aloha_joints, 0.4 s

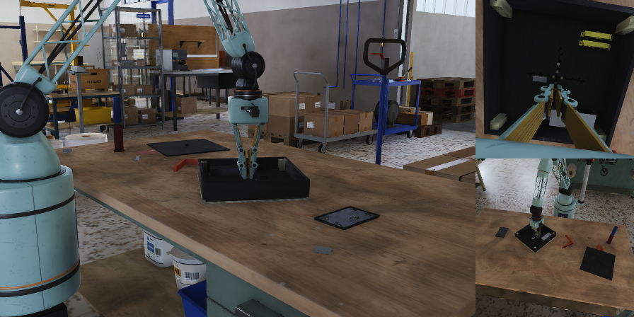R joints 19 34 120 0 26 104, 647 -209 43, 0 0 -100, -85 53 0, 6. Torso joints 5. Base. Camera -323 -1336 419, 62 75 -22, 77 -64 0
[0.326, 0.600, 2.088, -0.003, 0.453, 1.814, 0.03, 0.005, 0.000, 0.000, 0.000]

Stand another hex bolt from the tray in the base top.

[0.326, 0.600, 2.086, -0.003, 0.454, 1.814, 0.07, 0.005, 0.000, 0.000, 0.000]
